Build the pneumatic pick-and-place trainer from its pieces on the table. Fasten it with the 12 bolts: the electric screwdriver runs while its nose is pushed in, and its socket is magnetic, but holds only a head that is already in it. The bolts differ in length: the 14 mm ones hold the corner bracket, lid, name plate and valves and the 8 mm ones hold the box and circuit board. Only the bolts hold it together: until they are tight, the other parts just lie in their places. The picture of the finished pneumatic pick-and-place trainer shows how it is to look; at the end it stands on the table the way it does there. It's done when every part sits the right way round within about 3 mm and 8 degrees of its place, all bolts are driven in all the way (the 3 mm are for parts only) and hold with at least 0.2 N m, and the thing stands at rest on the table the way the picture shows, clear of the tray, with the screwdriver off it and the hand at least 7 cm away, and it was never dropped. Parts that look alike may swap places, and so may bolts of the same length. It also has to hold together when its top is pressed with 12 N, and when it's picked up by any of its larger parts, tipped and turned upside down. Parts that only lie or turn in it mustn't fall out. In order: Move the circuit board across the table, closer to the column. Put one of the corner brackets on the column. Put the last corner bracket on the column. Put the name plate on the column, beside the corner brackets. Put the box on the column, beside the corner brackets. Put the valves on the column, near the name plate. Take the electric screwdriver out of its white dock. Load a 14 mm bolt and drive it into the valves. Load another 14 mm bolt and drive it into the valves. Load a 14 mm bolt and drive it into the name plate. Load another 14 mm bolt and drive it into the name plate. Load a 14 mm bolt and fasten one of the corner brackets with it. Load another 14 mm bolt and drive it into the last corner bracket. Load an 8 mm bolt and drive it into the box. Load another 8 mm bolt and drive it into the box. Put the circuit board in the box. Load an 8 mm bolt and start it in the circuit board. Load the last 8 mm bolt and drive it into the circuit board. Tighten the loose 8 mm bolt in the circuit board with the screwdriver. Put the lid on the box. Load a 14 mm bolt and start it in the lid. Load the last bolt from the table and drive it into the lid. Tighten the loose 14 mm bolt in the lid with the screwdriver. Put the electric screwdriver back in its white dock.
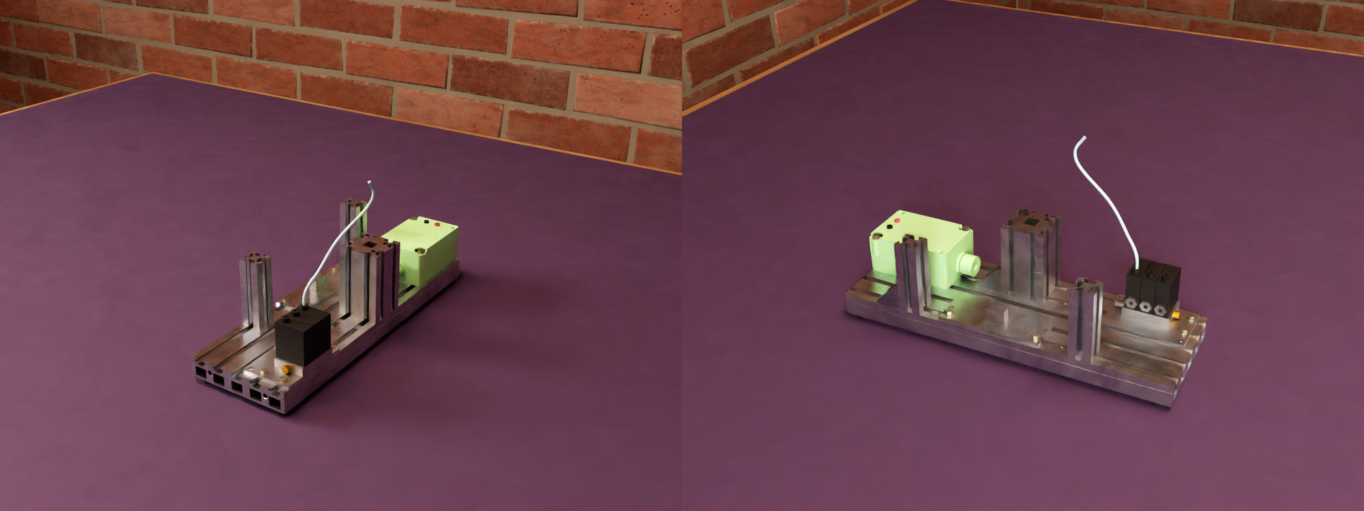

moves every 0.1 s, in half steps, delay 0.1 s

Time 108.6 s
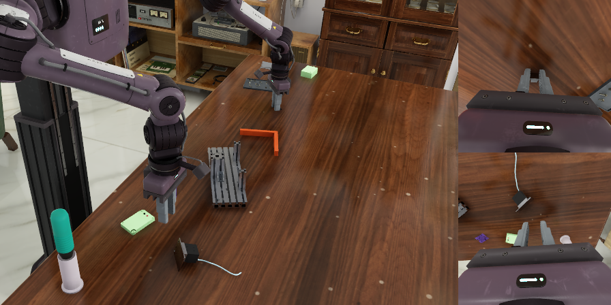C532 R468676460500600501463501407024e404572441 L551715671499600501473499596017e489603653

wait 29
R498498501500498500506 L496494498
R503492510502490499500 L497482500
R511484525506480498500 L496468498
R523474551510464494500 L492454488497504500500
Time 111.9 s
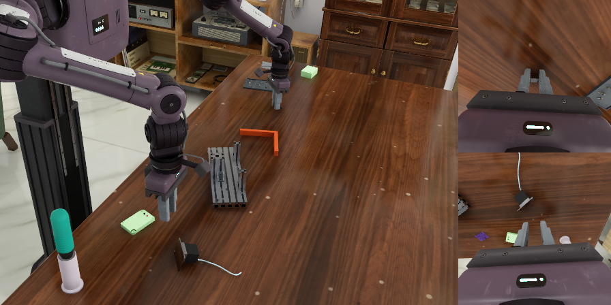C532 R469675461500600502468502405025e405572441 L551713671499600501473499596017e488601654

R531466573513448491500 L486446475494510502500
R536460585514438488500 L476450447488524505500
R540456587514436485500 L468458420483536504500
R541456588515434484500 L464466402480540504500
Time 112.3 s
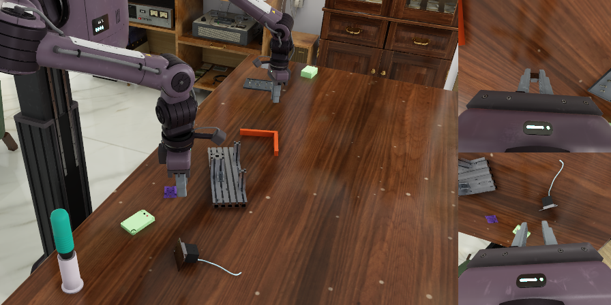C532 R477667478505599512509512401030e409570442 L547703662497600494487505599017e485593662

R543456590514434483500e541478520 L462470398477542504500
R546454590511436480500 L464470397474544501500
R544452591512436477500 L461470396473544499500e500484503
R538454591512438474500 L461470399475542498500
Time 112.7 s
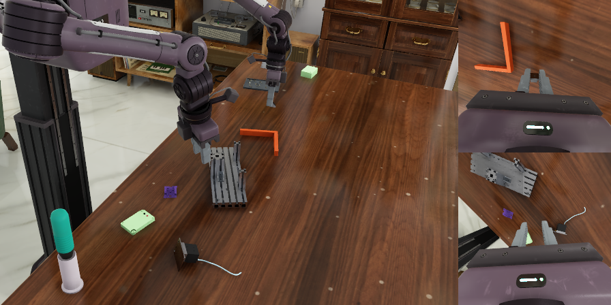C532 R487657498509596525558516420030e417565446 L540696639492597479519522596017e482588667

R536456588511440472500 L461470399473542497500
R530462577509448477500 L459468400472542495500
R528466563506458479500 L464464399472540492500
R520478541505470485500 L465466401471538491500
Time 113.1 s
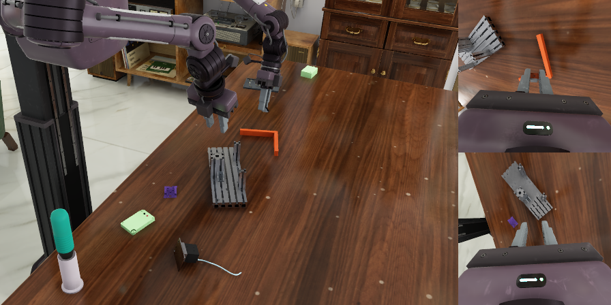C532 R495648517513592536588506453030e424562451 L531690617485592463549539578017e481586668

R511486525504482489500 L464468402470538489500
L462468401471538488500e511498491
Re502498506 L462468398470538486500
L462466401470536484500
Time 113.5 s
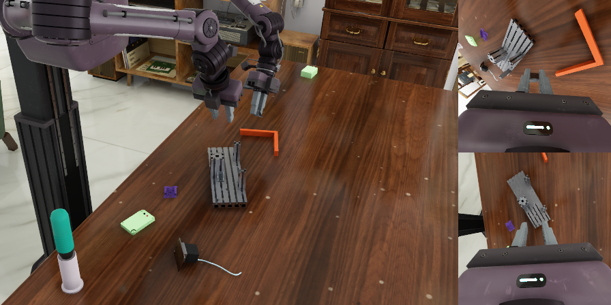C532 R498646522514591539593501464030e426562453 L524683595480584449572548550017e482585668

L461466402469534482500
L459470403469532482500
R497498500 L462468401467532480500
L464468399466530479500
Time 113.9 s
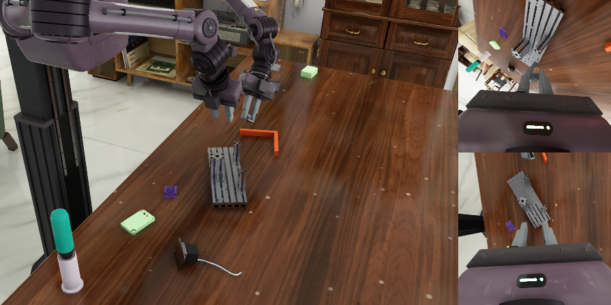C532 R498646522514591539593501463030e426561453 L516676573475573436588545518017e484586666

L462468401466528479500
L464468399466528476500e524512466
L465468401466526476500
L466466402465524475500
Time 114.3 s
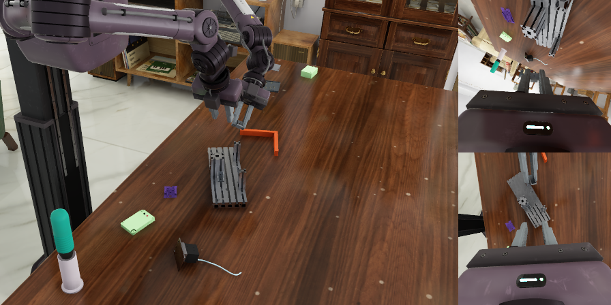C532 R498646522514591539593501463030e426561453 L508669550471560425595529487017e488589660

L467466407467522473500
L469468418469518476500
L474474433476514481500
L482482455483508486500
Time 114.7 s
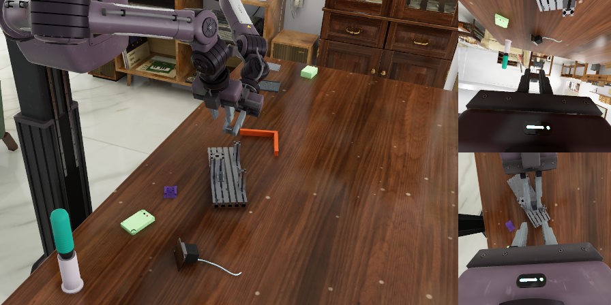C532 R498646522514591539593501463030e426561453 L501662531468546417594506467017e492594652

L488490474489504491500
L494496490
hold
hold
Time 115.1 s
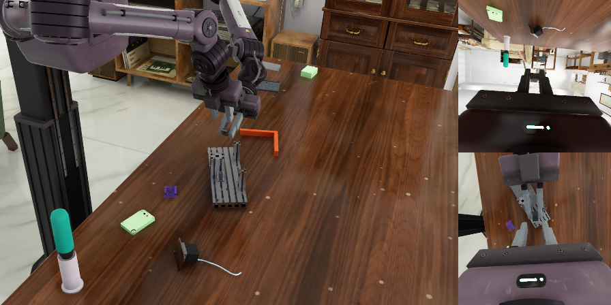C532 R498646522514591539593501463030e426561453 L499660526468542415593499464017e493596649

hold
hold
L497498500
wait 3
B500504500
B499513500
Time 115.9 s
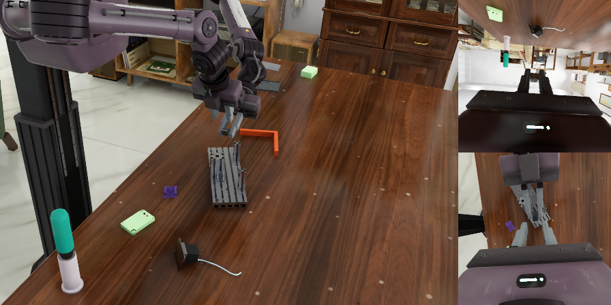C532 R498646522514591539593501463030e426561453 L499660526468542415593499464017e493596649

B498523500
B497533500
B496542501
B495549501
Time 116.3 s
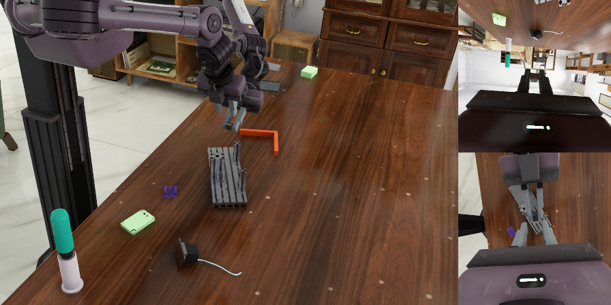C532 R501646532514591540593501463030e429561462 L503660536468543415593499464017e496596658

B495553501
B494557500
B494558500
B495558500
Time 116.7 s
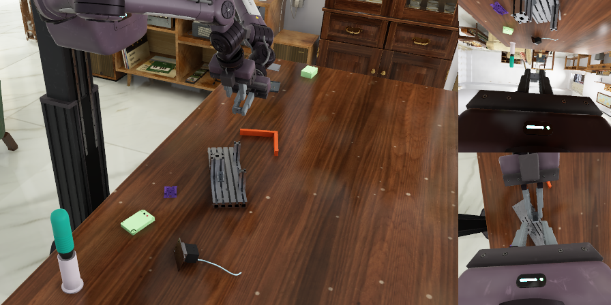C532 R508646557514591540593501464030e435561485 L509660560468542415593499464017e502596681

B495555501
B495551501
B495545501
B496537500
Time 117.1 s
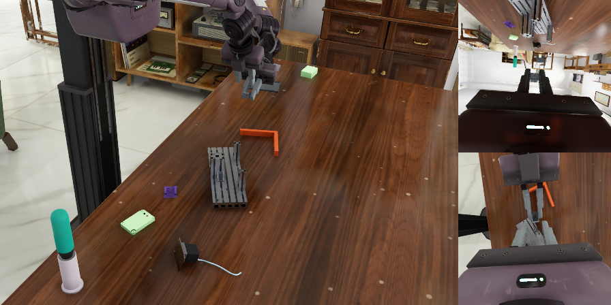C532 R515646581514591539593501464030e443561509 L517660584468542415594499465017e509596705

B497528500
B499519500
B499509500
hold
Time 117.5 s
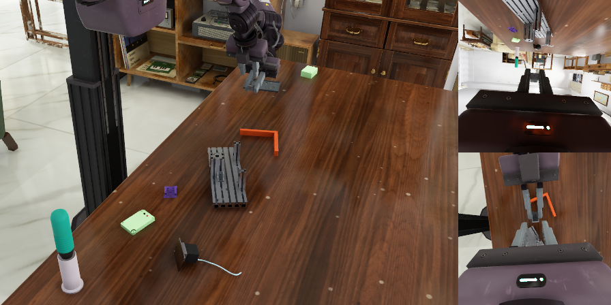C532 R518646591514591539593501464030e446561521 L519660595469542415594499465017e512596717

hold
hold
hold
hold
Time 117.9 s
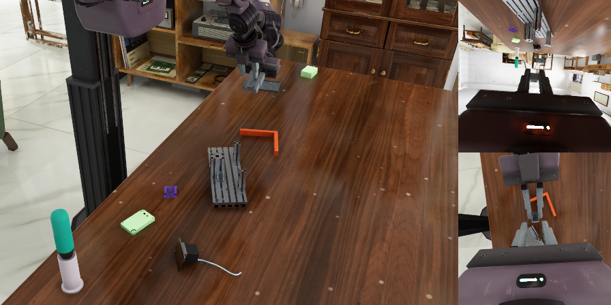C532 R517646590514591540593501464030e446561522 L519660594469543415594499465017e512596718

hold
hold
hold
hold
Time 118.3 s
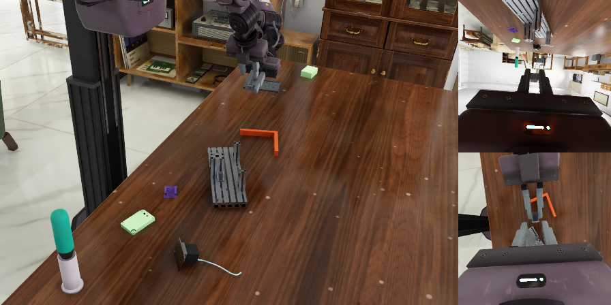C532 R518646591514591539593501464030e446561522 L519660595469542415594499465017e512596718

hold
hold
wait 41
R498506504
R501514507
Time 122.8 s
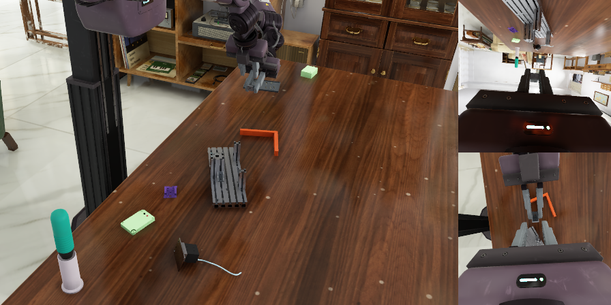C532 R518646591514591539593501464030e446561522 L519660595469542415594499465017e512596718

R502524511
R504532517500498500500
R503532516
R502524511
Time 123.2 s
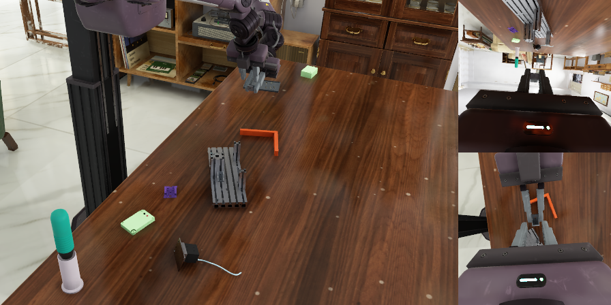C532 R519651594514591540593501464030e449564523 L519660595469542415594499465017e512596718

R501516507
R501512507
R500510506
R500506503
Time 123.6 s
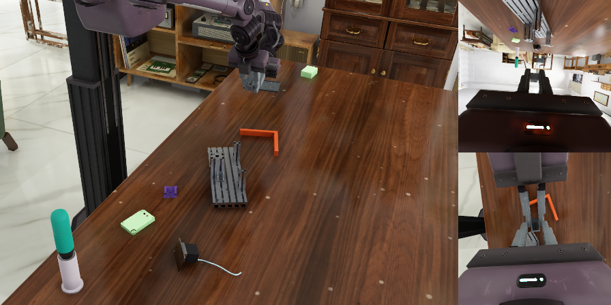C532 R520656596514591540594501465030e452566525 L519660595469542415594499465017e512596718

R498502501
hold
hold
R497498500500500500470
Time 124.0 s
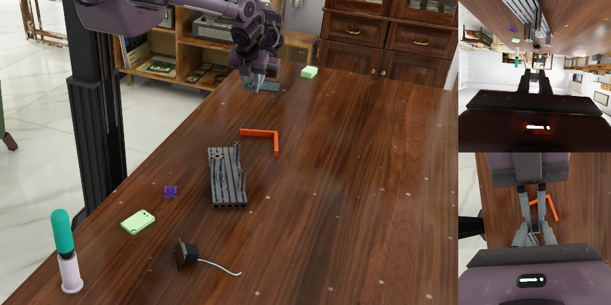C532 R520657596514591540594501465030e453567525 L519660595469542415594499465017e512596718

hold
hold
hold
hold
hold
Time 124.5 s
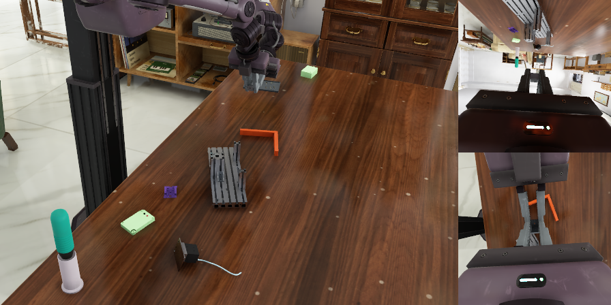C532 R520657596514591540594501465017e453567525 L519660595468542415593499465017e512596718

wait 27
L499498498500500500514
L499498498500500500513
hold
hold
hold
L496500501
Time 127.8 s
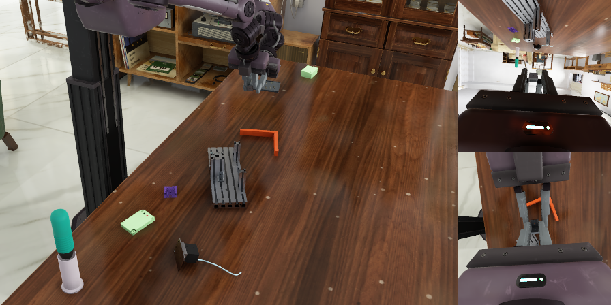C532 R520657596513591540594502465017e453567525 L519660595468542415593499464030e512596718

L497498505
L502492514
L509484532500500497500
L517476557502502493500
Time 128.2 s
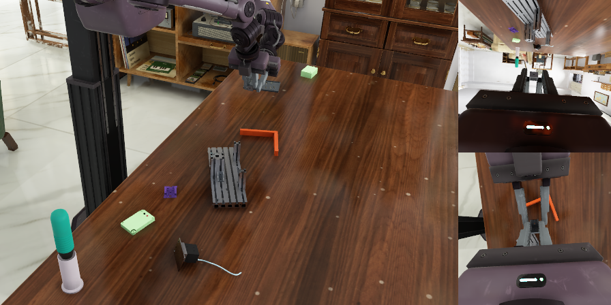C532 R520657596513591540594502465017e453567525 L520659597468542415593499465030e512595719

L523480575506508482500
L525500584513520463500
R497500497500502500500 L523516585518528448500
R497502487501510504500 L522526578521534442500e498450507
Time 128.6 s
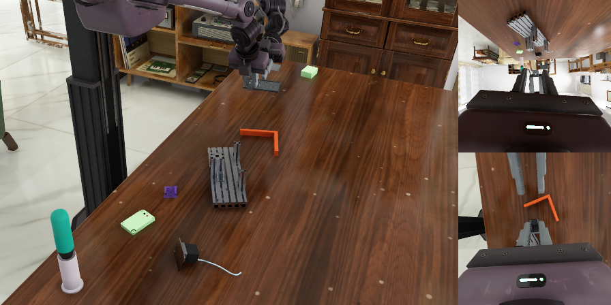C532 R520657596514591540594501465017e453567525 L526658614471554421588482455030e508588728

R496506474501524510500 L520530575524538442500
R496512459500540518500 L521530577525542447500
R496518446498554525500 L520528578526546451500
R493520440499562527500 L522528578528550452500
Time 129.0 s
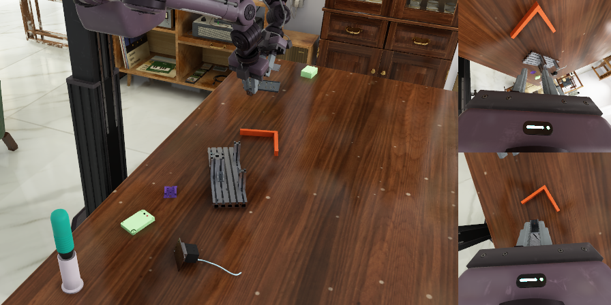C532 R519659589513592537582511444017e451568524 L531664631478577440558461428030e507579731

R492522438499564527500e493510492 L521526580529552454500
R492522436497566527500 L518526579531552460500e508482485
R491522434495568525500 L518524579533554464500
R492524436495568522500 L521522580534558469500e511496482
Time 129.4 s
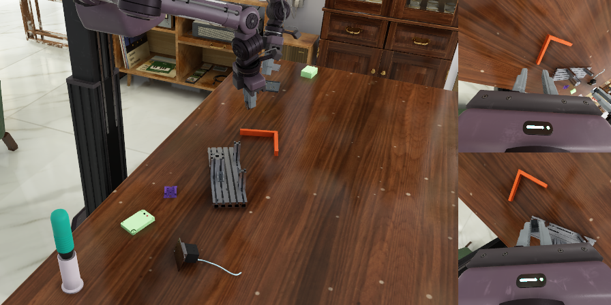C532 R518664575510595530541523412017e449571521 L536670649488593466513467406030e507573730

R493522437495568522500 L523518575535556473500
R492520438494568521500 L519518568531548478500e513498481
R493518437494568518500 L514514554525540484500e511506485
R493518437494570518500 L508510538519526492500
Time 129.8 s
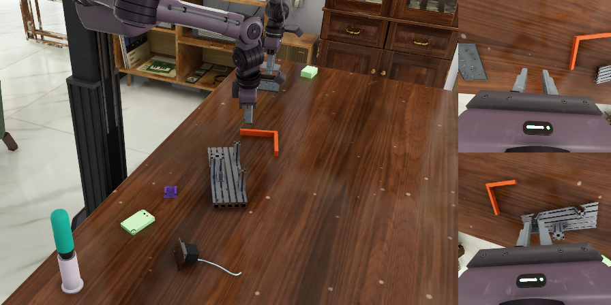C532 R517669561507597521487522403017e447574520 L540675665498600492471491405030e508572728

R492520436493570516500 L505504522512514495500
R492520436493570514500
R491520434492570512500
R492518436492570512500 L497498500500500500500
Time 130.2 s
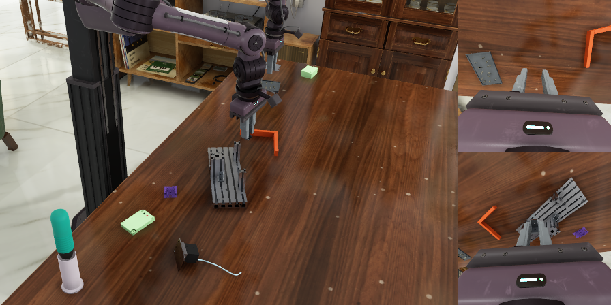C532 R516674546505599514436514424017e446578518 L542676669500600499462499408030e509572726

R492520438491570511500
R490522440491570508500
R492526444492564507500
R491538450492554507500
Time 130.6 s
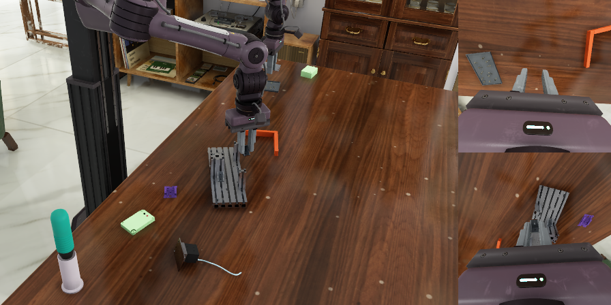C532 R514679533503600505405504468017e445582518 L542676669500600499462499408030e509572726

R494550463493540504500
R498560483496520501500
R499564498
R498566504
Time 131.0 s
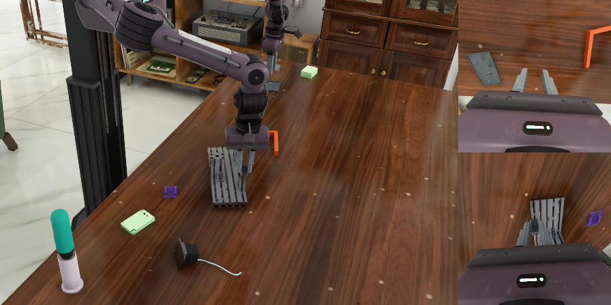C532 R513691526500600501400500492017e447588520 L542676669500600499462499408030e509572726

R497558505e518528518
R497540505
R498520504
R497508503
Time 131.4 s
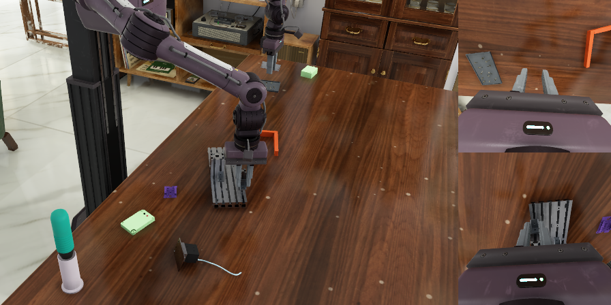C532 R513702527501600501400501491017e450594523 L542676669500600499462499408030e509573726

hold
hold
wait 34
R497500500
R497506503500502500500
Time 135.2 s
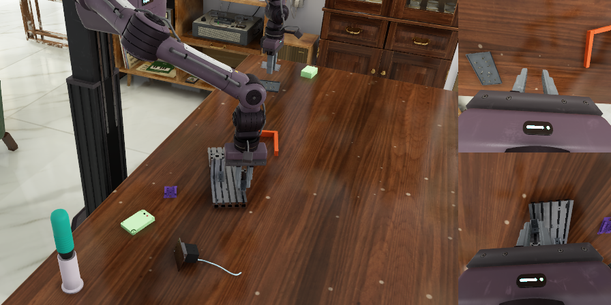C532 R513703527501600501400501491017e450595523 L542676669500600499462499408030e509572726

R497512503
R497512503
R497508503
R496506501
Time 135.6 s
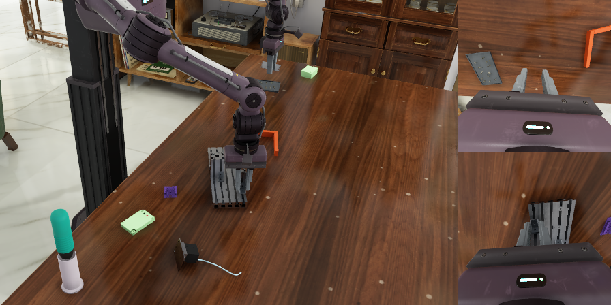C532 R513706528501600501400501492017e450596524 L542676669500600499462499408030e509572726

R497504500
R497502500
hold
R497502500
hold
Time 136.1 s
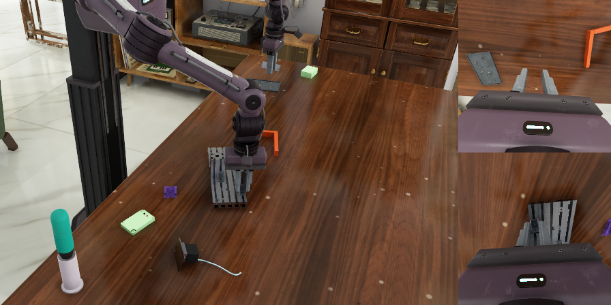C532 R513707528501600501400501492017e451597524 L542676669500600499462499408030e509572726

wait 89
R497500500
hold
R497500500500500497515
R497500500500500497507
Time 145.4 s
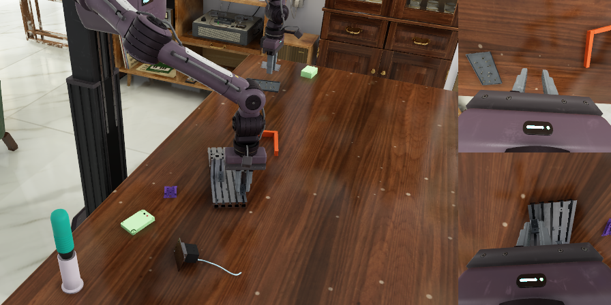C532 R513707528501600501400501492017e451597524 L542676669500600499462499408030e509572726

R497500500500500500500
hold
hold
hold
